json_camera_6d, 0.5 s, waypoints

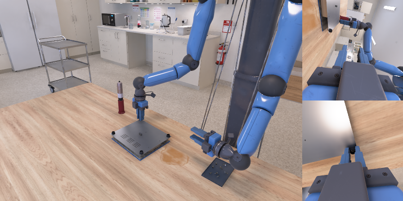R -65 103 1243, 0 90 44, -63 -35 70, 17. L 196 150 928, -63 -34 70, 0 -90 -44, 32. Base. Camera 694, 0 -90 -44
{"right": {"position": [-0.065, 0.103, 1.243], "rotation": [-0.780, 0.278, -0.560, -0.626, -0.347, 0.699], "gripper": 0.017}, "left": {"position": [0.196, 0.150, 0.928], "rotation": [-0.780, 0.281, -0.560, -0.004, -0.896, -0.443], "gripper": 0.032}, "base": [0.000, 0.000, 0.000]}

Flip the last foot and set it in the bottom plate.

{"right": {"position": [-0.065, 0.106, 1.244], "rotation": [-0.780, 0.278, -0.560, -0.626, -0.347, 0.699], "gripper": 0.027}, "left": {"position": [0.196, 0.150, 0.928], "rotation": [-0.780, 0.280, -0.560, -0.003, -0.896, -0.444], "gripper": 0.032}, "base": [0.000, 0.000, 0.000]}
